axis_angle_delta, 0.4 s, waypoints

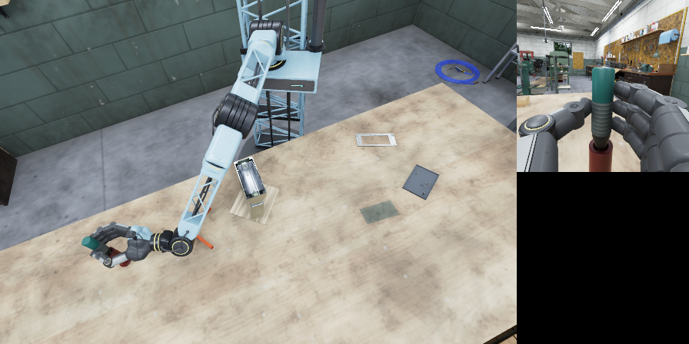R 974 -413 180, 29 -95 13, -96 -29 -1, 25, tips 0 -26 175, 30 22 178, 0 23 177, -30 23 178. Base. Camera 1110 251 970, -53 -20 -82, -21 97 -10

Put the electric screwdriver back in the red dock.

position: 0.0 0.1 -0.9; gripper: 1.0; thumb: 0.0 2.1 -0.8; index: 0.0 -1.2 -0.5; middle: 0.0 -1.3 -0.4; ring: 0.0 -1.3 -0.5
base: 0.0 0.0 0.0
